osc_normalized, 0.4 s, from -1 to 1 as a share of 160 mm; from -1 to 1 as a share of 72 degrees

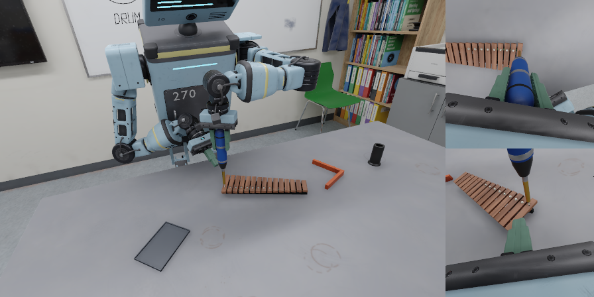R 306 1 89, 76 28 -59, 34 -94 0, 0. L 391 5 207, 0 0 -100, -57 -82 0, 34. Base. Camera 1058 -186 585, -84 25 -49, 32 95 -7

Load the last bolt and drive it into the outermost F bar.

[0.000, 0.000, 0.000, 0.000, 0.000, 0.000, 1.00, 0.009, 0.002, -0.020, 0.000, 0.000, 0.000, 0.64, 0.000, 0.000, 0.000]
